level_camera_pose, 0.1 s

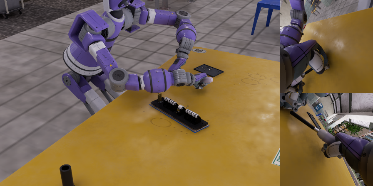R 315 890 1654, 55 83 9, 50 -41 76, 0, tips 35 65 102, 20 41 65, 6 40 64, -10 38 58. L 176 908 1769, 18 95 -24, 80 1 61, 0, tips 19 -40 106, 19 -53 107, 6 -45 63, -10 -43 56. Base. Camera 905, -2 48 88, 100 3 0
R579723664555583509550459576000t500500500i500500500m500500500r500500500 L544727692518595476580501561000t500500500i500500500m500500500r500500500 B500500500

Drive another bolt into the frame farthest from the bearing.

R578723664554583509551459576000t500501500i501506493m500507495r499504497 L544727692518595476580500561000t500496498i501504498m500501500
